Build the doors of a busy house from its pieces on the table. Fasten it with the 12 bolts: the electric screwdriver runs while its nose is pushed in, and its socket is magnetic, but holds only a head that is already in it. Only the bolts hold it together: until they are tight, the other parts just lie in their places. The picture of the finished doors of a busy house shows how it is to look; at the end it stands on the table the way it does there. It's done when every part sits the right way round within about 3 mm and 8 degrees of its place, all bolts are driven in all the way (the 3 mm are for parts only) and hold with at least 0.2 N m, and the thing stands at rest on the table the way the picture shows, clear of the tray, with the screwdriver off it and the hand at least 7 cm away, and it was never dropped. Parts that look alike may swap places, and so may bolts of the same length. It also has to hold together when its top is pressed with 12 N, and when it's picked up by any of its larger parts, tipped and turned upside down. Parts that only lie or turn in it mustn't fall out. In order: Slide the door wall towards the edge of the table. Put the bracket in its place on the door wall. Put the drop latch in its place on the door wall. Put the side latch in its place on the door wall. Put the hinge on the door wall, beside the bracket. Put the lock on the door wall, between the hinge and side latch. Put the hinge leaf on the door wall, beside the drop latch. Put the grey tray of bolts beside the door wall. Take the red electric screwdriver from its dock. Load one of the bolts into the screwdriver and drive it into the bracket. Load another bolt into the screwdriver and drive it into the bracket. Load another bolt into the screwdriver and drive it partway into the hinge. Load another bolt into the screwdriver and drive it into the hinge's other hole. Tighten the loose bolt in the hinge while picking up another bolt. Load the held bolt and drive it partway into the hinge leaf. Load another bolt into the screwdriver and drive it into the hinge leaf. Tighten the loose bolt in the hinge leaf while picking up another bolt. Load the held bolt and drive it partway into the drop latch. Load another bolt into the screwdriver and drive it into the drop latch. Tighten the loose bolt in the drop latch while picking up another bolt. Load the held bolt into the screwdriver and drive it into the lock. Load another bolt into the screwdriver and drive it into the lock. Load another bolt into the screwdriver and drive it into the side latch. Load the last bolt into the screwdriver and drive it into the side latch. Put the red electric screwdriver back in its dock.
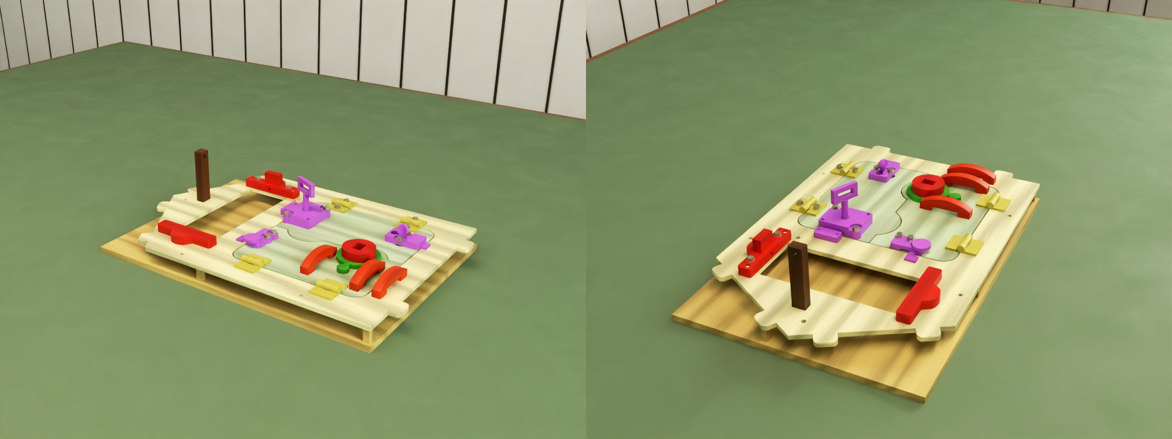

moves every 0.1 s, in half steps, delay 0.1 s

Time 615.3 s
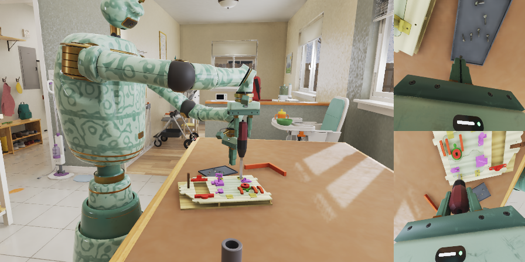C512 R545557487500600498401499489034e489502441 L541597521499600500455500589002e491541574

hold
hold
hold
hold
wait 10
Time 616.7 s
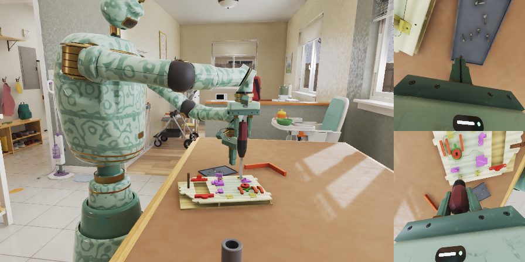C512 R545557487500600498401499489034e489502441 L541597521499600500455500589002e491541574

hold
hold
hold
hold
